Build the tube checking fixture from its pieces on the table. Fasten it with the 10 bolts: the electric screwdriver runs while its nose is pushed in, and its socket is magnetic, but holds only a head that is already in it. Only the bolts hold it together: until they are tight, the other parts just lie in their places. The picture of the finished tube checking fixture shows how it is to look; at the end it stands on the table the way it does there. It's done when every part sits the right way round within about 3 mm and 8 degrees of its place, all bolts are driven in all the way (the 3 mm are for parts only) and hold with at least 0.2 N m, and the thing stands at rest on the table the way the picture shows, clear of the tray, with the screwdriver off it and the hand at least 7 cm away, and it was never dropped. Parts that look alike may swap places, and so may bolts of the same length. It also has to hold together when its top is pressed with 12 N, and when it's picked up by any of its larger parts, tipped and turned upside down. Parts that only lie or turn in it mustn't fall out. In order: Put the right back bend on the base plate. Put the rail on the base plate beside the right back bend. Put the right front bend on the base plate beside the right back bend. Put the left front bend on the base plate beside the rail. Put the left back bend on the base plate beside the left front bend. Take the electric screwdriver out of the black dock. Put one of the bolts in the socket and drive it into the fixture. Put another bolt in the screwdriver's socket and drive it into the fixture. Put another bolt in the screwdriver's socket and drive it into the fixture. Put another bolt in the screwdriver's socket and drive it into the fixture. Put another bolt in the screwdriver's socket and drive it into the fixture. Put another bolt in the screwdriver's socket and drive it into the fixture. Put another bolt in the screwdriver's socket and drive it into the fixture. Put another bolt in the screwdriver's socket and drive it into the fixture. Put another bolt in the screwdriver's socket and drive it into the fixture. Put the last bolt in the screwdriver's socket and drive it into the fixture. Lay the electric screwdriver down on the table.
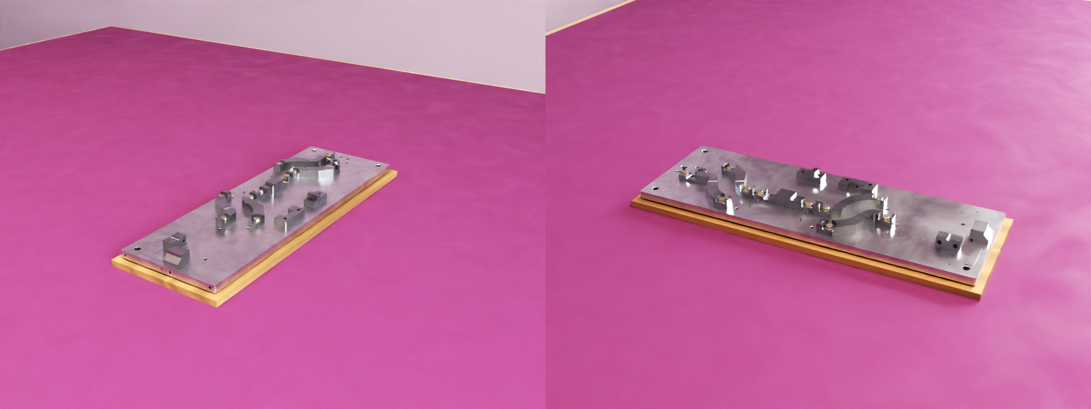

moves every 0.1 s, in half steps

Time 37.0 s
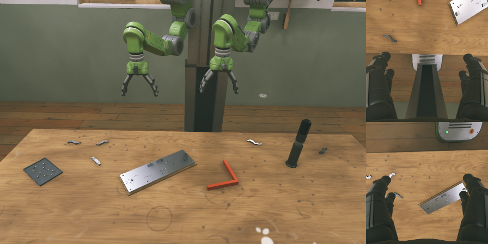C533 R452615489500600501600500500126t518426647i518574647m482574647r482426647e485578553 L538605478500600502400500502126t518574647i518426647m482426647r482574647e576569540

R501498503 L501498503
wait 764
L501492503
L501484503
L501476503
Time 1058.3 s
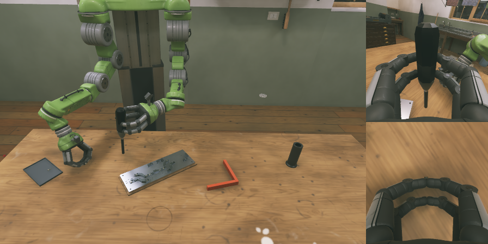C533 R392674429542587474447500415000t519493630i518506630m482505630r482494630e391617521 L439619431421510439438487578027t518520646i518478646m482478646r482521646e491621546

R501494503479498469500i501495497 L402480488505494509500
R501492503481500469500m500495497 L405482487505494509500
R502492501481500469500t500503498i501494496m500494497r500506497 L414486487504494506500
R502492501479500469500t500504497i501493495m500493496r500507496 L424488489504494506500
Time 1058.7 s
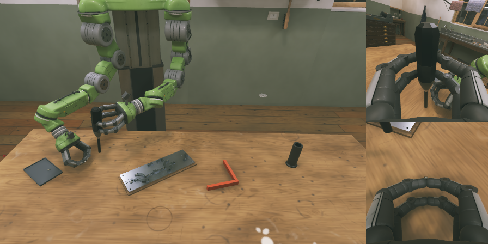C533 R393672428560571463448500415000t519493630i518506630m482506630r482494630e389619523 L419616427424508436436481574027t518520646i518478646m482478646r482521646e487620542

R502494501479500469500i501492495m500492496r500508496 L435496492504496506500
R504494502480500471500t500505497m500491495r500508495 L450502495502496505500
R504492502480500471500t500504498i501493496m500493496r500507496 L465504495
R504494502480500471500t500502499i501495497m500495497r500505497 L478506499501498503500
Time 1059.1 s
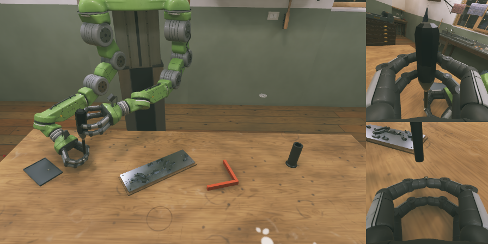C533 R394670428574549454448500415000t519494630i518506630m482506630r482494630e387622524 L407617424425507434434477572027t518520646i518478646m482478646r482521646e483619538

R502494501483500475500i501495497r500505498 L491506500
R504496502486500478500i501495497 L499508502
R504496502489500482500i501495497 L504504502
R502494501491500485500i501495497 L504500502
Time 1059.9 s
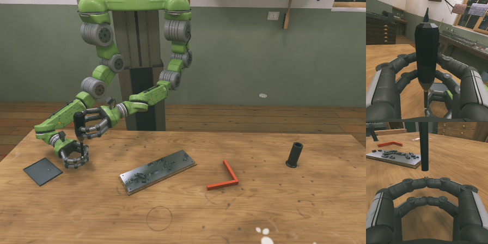C533 R394668427582525449447500415000t519494630i518506630m482506630r482494630e385625522 L406619424426507434434477571027t518520646i518478646m482478646r482521646e482620538

Ri501495497
Ri501495497
Ri501495497
Ri501495497
Ri501495497
Ri501495497
Ri501495497
Ri501495497
Ri501495497
Ri501495497
Ri501495497
Ri501495497
Ri501495497
Ri501495497
Ri501495497
Ri501495497
Ri501495497
Ri501495497
Ri501495497
Ri501495497
Ri501495497
Ri501495497
Ri501495497
Ri501495497
Ri501495497
Ri501495497
Ri501495497
Ri501495497
Ri501495497
Ri501495497
Ri501495496
Ri502495496
Ri502495496
Ri502495497
R504494502i502495497
R505490502i502495497
R505486502i502495496
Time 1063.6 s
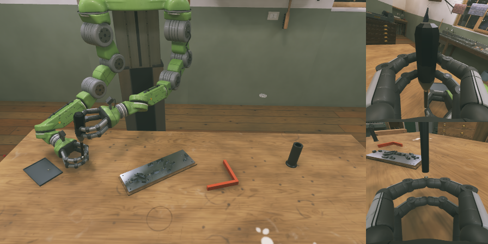C533 R395668427582525449447500415000t519494630i518506630m482506630r482494630e385625522 L406619424426507434434476571027t518520646i518478646m482478646r482521646e482620538

R504486502i502495496
R502488501500500500500i502495496
R502490501i502495496
R504488502i502495497
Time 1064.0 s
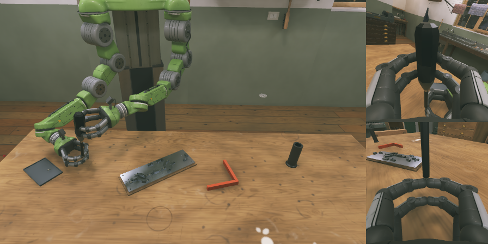C533 R395665427582526449447500415000t519494630i518506630m482506630r482494630e385624523 L406619424426506433434476571027t518520646i518478646m482478646r482521646e482620537

R504486500i502495497
R504486500i502494496m500494497r500505497
R502486501t500503499i502493496r500506497
Rt500504498i502493495m500493496r500507496
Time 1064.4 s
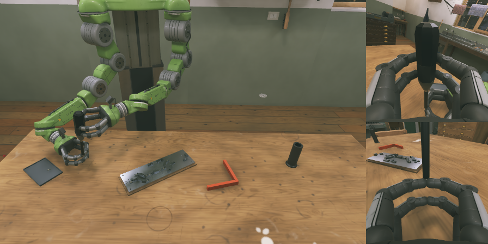C533 R396664427582526449447500415000t518493630i518506630m482506630r482494630e386624523 L406618424426506433434477571027t519520646i518478646m482478645r482521645e482620537

Ri502492495m500492496r500508496
Rt500505497i502491494m500491495r500509495
Ri502490494
R502498501t500506497i502489493m500489494r500510494
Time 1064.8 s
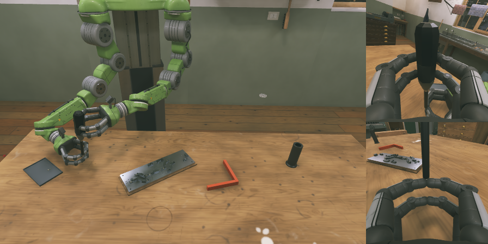C533 R396663427582525449447500415000t518493630i518506630m482506630r482494630e386624523 L406618424426506433434476571027t519520646i518478646m482478645r482521645e482620537

R499500502t500507496i502488492m500489493r500511493
R501502503i502488491m500488492
R501502503t500509494i502487491m500487492r500513492 Lm501542476
Ri502486491m500486491 Lm501542476
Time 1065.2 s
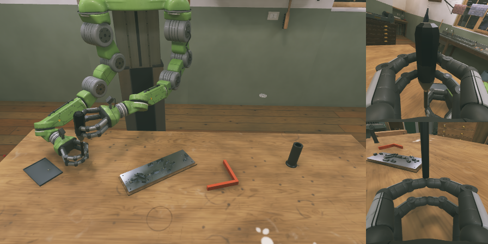C533 R395665427582525449447500415000t518493631i518506630m482505630r482494630e386624523 L406618424426506433434477571027t519520646i518478646m482478646r482521645e482620537

R501498503t500510493i502486490r500514490 Lm501542476
Ri502485490m500485490r500515490 Lm501542476
Rt500511492i502484489m500484489r500516489 Lm501542476r501458476
Ri502484489m500483489 Lm501542476r501458476
Rt500512491i502483488m500483488r500517488 Lm501542476r501458476
Ri502482487m500482487r500518487 Lm501542476r501458476
Rt500513491i501482487m500482487 Li501543475m501542476r501458476
Rt500513490i501481486r500519487 Li501543475m501542476r501458476
R503498503i501481486 Li501543475m501542476r501458476
R501500503i501481486 Li501543475m501542476r501458476
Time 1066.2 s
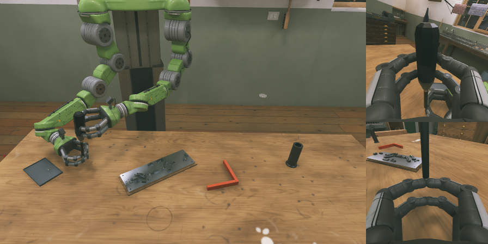C533 R395665427582525449447500415000t518493631i518506630m482505630r482495630e386624523 L406619424426507433434477571027t519520646i518478646m482478646r482521645e482620538

R500504504i501481486 Li501543475m501542476r501458476
R498510504i501481486m500481486 Li501543475m501542476r501458476
R498514505i501481486 Li501544475m501542476r501458476
R498518505i501481486 Li501544475m501542476r501458476
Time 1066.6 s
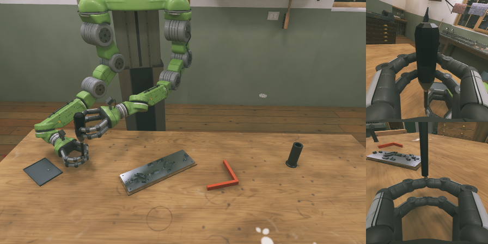C533 R395667427582525449447500415000t518493631i518506630m482505630r482495630e385625522 L406620424426507434434476571027t518520646i518478646m482478646r482521645e482620538

R498514505i501481486 Li501544475m501542476r501458476
R500508504i501481487 Li501544475m501542476r501458476
Ri501481487 Li501544475m501542476r501458476
Ri501481487 Li501544475m501542476r501458476
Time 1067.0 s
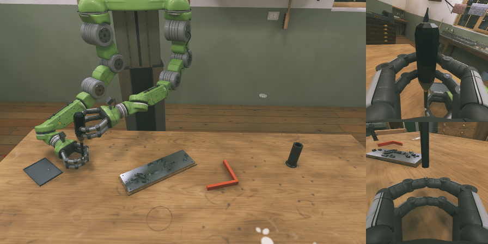C533 R394669428582525449447500415000t518493631i518506630m482505630r482495630e385625522 L406619424426507434434476571027t518520646i518478646m482478646r482521645e482620538

Rt500514489i501481486 Li501544475m501542476r501458476
Ri501481486 Li501544475m501542476r501458476
Ri501481486 Li501544475m501542476r501458476
Ri501481486 Li501544475m501542476r501458476
Ri501481486 Li501544475m501542476r501458476
Ri501481486 Li501544475m501542476r501458476
Ri501481486 Li501544475m501542476r501458476
Ri501481486 Li501544475m501542476r501458476
Ri501481487 Li501544475m501542476r501458476
Ri501481487 Li501544475m501542476r501458476
Ri501481487 Li501544475m501542476r501458476
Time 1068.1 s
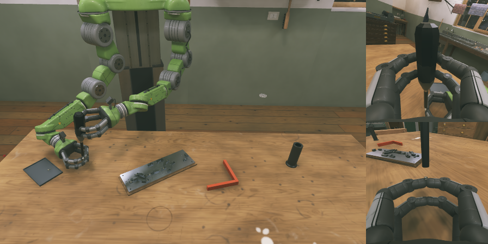C533 R394669428582526449447500415000t518493631i518506631m482505630r482495630e385625522 L406619424426507434434476571027t518520646i518478646m482478646r482521645e482620538

Ri501481487 Li501544475m501542476r501458476
Ri501481487 Li501544475m501542476r501458476
Ri501481487 Li501544475m501542476r501458476
Ri501481487 Li501544475m501542476r501458476
Ri501481487 Li501544475m501542476r501458476
Ri501481487 Lt500471486i501544475m501542476r501458476
Ri501481487 Li501544475m501542476r501458476
Ri501481487 Li501544475m501542476r501458476
Ri501481487 Li501543475m501542476r501458476
Ri501481487 Li501543475m501542476r501458476
Ri501481487 Li501543475m501542476r501458476
Ri501482487 Li501544475m501542476r501458476
Ri501482487 Li501544475m501542476r501458476
Ri501482487 Li501544475m501542476r501458476
Ri501482487 Li501543475m501542476r501458476
Ri501482487 Li501543475m501542476r501458476
Ri501482487 Li501544475m501542476r501458476
Ri501482487 Li501544475m501542476r501458476
Rt500514488i501482487 Li501544475m501542476r501458476
Ri501482487 Li501544475m501542476r501458476
Ri501482487 Li501544475m501542476r501458476
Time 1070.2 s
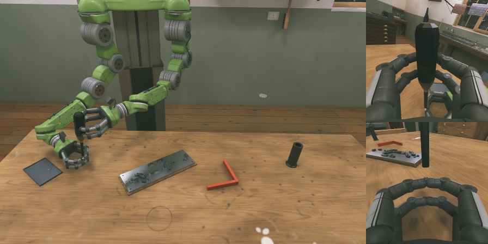C533 R394669428582526449447500415000t518493631i518506631m482505630r482495630e385625522 L406619424426507434434476571027t518520646i518478646m482478646r482521645e482620538

Ri501482487 Li501544475m501542476r501458476
Ri501482487 Li501544475m501542476r501458476
Li501544475m501542476r501458476
Li501544475m501542476r501458476
Rt501514488 Li501544475m501542476r501458476
Li501544475m501542476r501458476
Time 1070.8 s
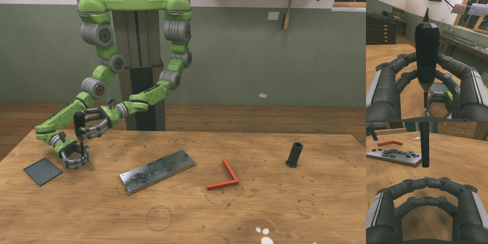C533 R394669428582526449447500415000t518494631i518506631m482504630r482495630e385625522 L406619424426507434434477571027t518520646i518478646m482478646r482521645e482620538

Li501544475m501542476r501458476
R502492501 Li501544475m501542476r501458476
R504482500 Li501544475m501542476r501458476
R506478501t500512491i500484490m500484489r500516490 Li501544475m501542476r501458476
